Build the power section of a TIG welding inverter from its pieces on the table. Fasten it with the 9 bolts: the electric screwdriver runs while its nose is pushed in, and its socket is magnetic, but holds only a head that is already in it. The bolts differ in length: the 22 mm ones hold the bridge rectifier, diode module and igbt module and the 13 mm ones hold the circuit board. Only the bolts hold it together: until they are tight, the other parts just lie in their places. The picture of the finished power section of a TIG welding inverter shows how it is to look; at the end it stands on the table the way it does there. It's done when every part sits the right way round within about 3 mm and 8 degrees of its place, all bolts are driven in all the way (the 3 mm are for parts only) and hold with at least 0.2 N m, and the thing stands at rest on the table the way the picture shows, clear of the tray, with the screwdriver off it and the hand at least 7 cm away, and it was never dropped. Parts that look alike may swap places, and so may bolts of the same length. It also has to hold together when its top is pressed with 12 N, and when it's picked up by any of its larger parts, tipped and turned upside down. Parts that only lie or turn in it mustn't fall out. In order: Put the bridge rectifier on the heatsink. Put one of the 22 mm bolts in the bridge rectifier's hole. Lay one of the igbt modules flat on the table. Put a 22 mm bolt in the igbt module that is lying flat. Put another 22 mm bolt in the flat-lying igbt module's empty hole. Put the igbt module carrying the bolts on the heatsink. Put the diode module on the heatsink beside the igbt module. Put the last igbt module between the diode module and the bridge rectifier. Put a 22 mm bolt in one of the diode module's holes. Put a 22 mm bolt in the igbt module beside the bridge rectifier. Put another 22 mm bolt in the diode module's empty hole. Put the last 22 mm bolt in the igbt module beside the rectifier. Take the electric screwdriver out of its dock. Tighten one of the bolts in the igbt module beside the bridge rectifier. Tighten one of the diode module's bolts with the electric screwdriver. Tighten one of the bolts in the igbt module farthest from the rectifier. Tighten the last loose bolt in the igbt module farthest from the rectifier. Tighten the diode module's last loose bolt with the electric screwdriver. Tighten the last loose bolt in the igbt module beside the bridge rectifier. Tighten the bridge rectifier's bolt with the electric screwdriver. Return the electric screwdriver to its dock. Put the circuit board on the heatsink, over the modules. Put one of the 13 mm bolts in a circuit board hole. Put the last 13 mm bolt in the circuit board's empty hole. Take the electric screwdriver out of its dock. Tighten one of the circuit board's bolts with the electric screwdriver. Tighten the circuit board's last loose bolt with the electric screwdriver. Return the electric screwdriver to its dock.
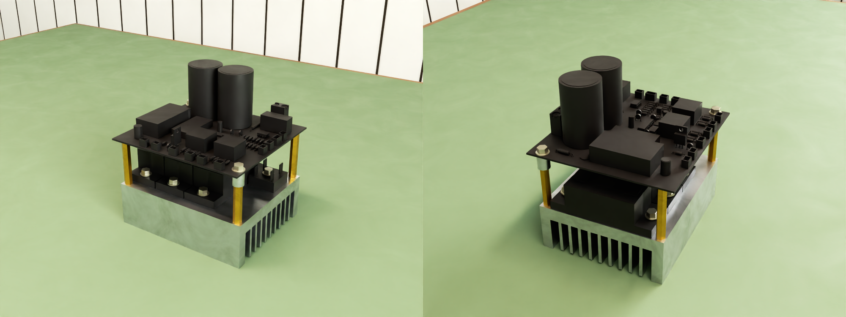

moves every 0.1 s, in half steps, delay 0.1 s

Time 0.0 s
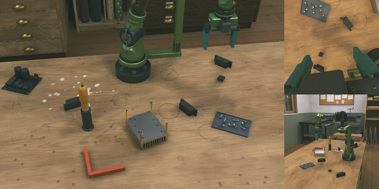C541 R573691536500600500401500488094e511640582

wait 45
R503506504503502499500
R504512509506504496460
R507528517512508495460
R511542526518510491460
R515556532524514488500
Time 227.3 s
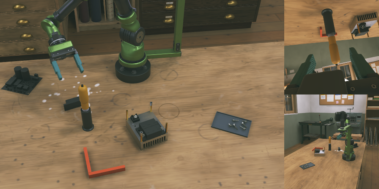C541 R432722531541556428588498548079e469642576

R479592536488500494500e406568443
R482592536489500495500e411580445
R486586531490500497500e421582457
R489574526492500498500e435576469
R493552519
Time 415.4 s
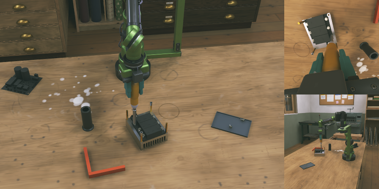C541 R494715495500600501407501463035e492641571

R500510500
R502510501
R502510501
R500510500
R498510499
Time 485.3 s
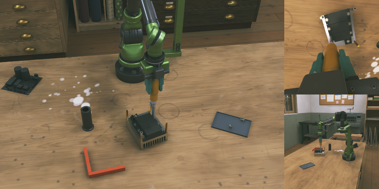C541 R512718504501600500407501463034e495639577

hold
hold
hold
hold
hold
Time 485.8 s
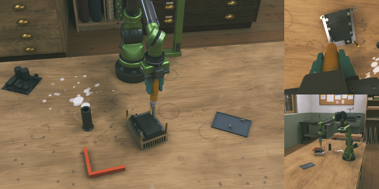C541 R512718504501600500407501462034e495639577

hold
R498508499
R498504499
R498494499
R497482501
R493468501499498502500
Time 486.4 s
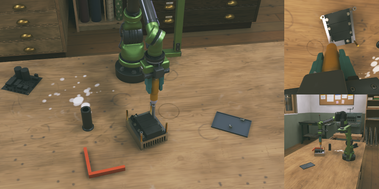C541 R512717504501600500407501462034e495639577

R487446500
R471444496
R449452494
R440468494500502500500
R440488494
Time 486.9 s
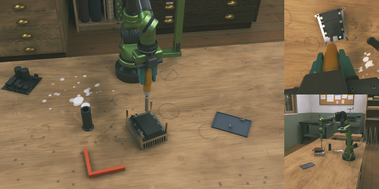C541 R504705503500600500408500462034e493638580

R451504495
R468510497
R482506500
hold
R500498500
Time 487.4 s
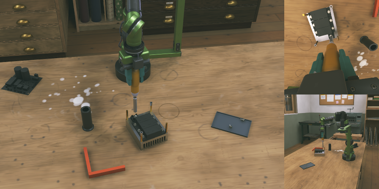C541 R494706502501600500407501463034e492638580

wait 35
R500500500
R499508506
R501516512
R500520509498500499500
R497520505
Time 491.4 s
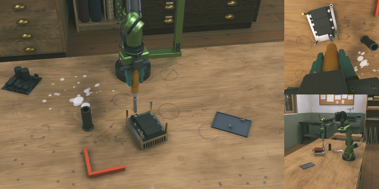C541 R494708504501600500407500463034e492638581

R498518504
R500516500
R500512500
R500508500
R502506501
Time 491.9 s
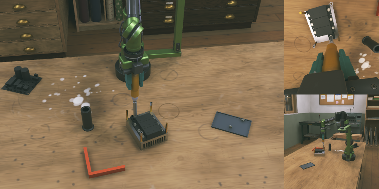C541 R494713504501600499407501463034e492638581

R502506501
R503506499
R503506499
R503504499
hold
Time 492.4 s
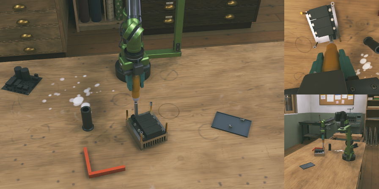C541 R495714504502600500407501463034e492638580

R498502499
R493502501
R490502502
R490502502
R490500502
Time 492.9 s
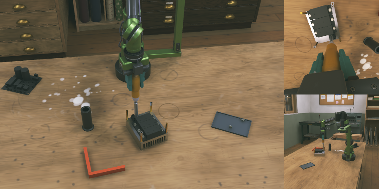C541 R495714504502600499407502463034e492638580

hold
R496504500
R500506500
hold
hold
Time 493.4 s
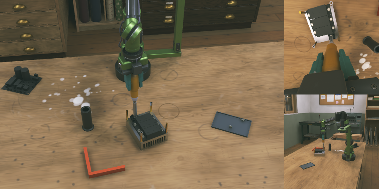C541 R494714504502600500407502463034e491638581

hold
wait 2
R496506500
R496510500
R496512500
R496512500
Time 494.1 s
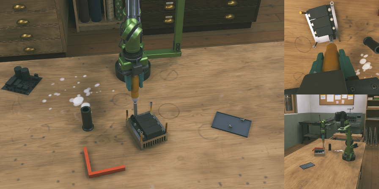C541 R494715504503600499407502463034e491638580

R496510500
R496512500
hold
R495512502
hold
R495514502
hold
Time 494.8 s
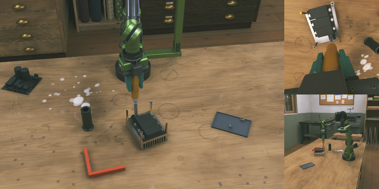C541 R494715504503600499407503463034e491638580

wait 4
R497512501
R500504500
R503496499
R500494500
R500498500
R498502499
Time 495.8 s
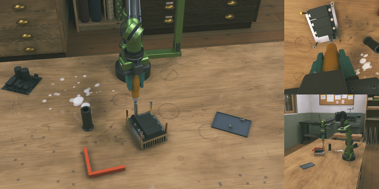C541 R495714504502600500407501463034e492638580

R500504500
R500504500
R501502498
R503502499
hold
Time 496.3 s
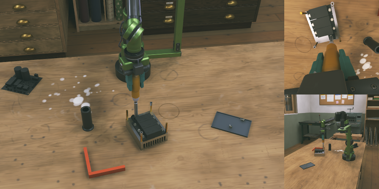C541 R495714504502600500407501463034e492638580

R497502501
R495502502
R490502502
R487502503
R490500502
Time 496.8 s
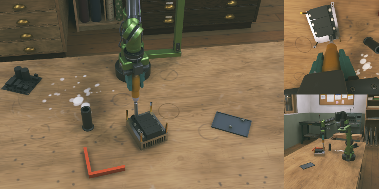C541 R494714504502600499407502463034e492638580

hold
R498504499
hold
hold
hold
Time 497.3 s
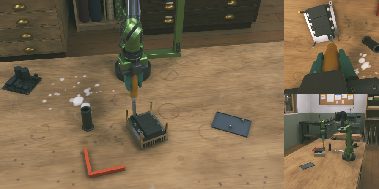C541 R493714504501600500407501463034e492638580

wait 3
R500506500
R500510500
R500512500
hold
R503510499
hold
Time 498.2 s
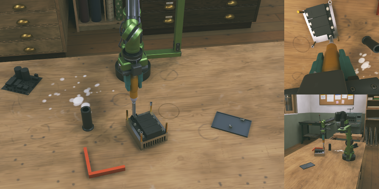C541 R493715505501600500407501463034e492638580

R501512498
hold
hold
R499512502
hold
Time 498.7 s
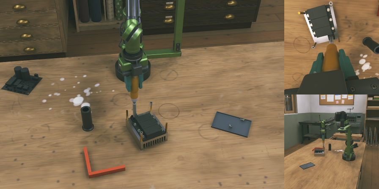C541 R494716504502600499407501463034e492638580

hold
hold
hold
hold
R499508502
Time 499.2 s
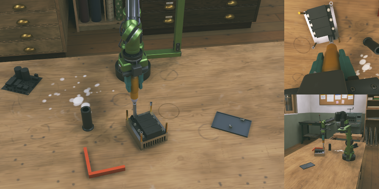C541 R494716504502600499407501463034e491638580

R499510502
R497510501
R497510501
R497510501
R499512502
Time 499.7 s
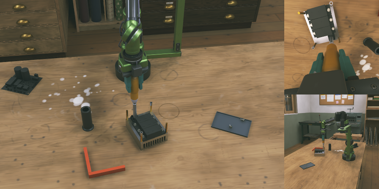C541 R494716504502600499407501462034e491638580

hold
hold
R497512501
R497512501
hold
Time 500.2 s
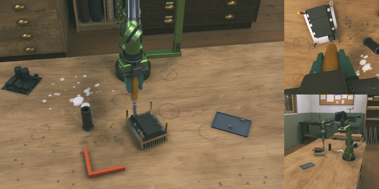C541 R494717504502600499407501462034e492638580

hold
R499512502
hold
R497512501
hold
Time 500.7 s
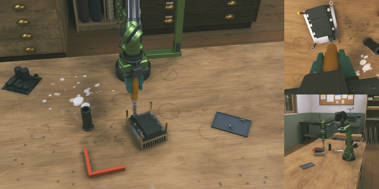C541 R494717504502600499407501463034e492638580

R497512501
hold
hold
R499512502
hold
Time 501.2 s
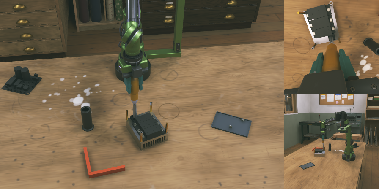C541 R494717504502600499407502463034e492638580

hold
R497512501
hold
hold
hold
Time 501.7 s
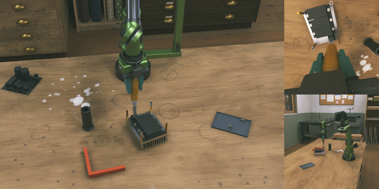C541 R494718504502600499407501463034e492638579

hold
R498512504
hold
R497512501
hold
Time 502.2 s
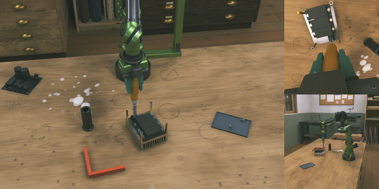C541 R494718504502600499407501462034e492638580

hold
hold
hold
hold
hold
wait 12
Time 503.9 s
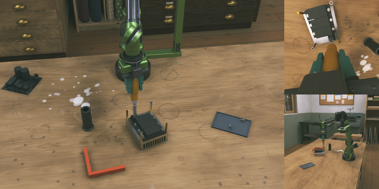C541 R494718504502600499407502463034e492638579

hold
hold
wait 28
R497510501
R497506501
R497496501
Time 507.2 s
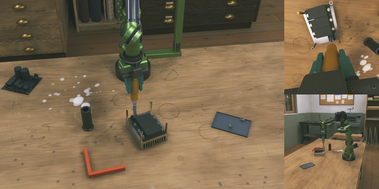C541 R494718504502600499407502463034e492638579

R496486498
R491474495500500500500
R481458493
R463454492
R445458490
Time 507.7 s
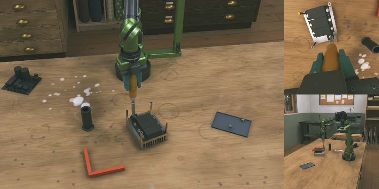C541 R491711503502600499407502462034e491638580

R429464490
R418470494
R416472497
R414474501
R412474504501500503500
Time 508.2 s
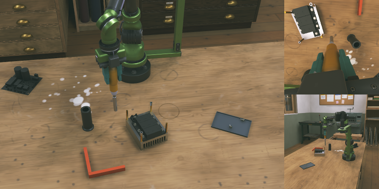C541 R473703501502600499407502463034e488639578

R412474509
R419482513
R430490514
R449504512
R467514508
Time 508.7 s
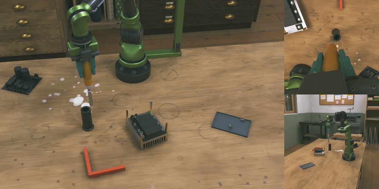C541 R451698504502600500407501463034e484640574

R482516504
R492512503
R497508501
hold
hold
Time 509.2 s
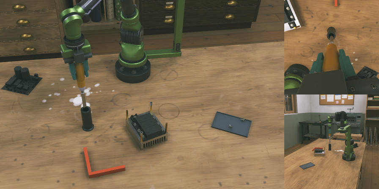C541 R446702505501600500407501462034e483640573

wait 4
R500502500
R500508500
R500520500
R502530501
R502540501
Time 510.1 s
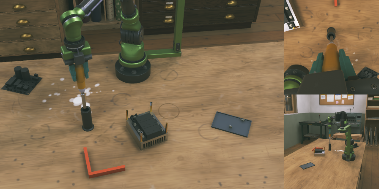C541 R445705505501600500407501463034e483640573

R499548502
R499556502
R499562502
R500560500
R501552498
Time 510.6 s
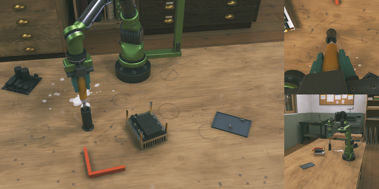C541 R446719505501600500407501463034e482641571

R501538498
R500526500
R500516500
R500508500
hold
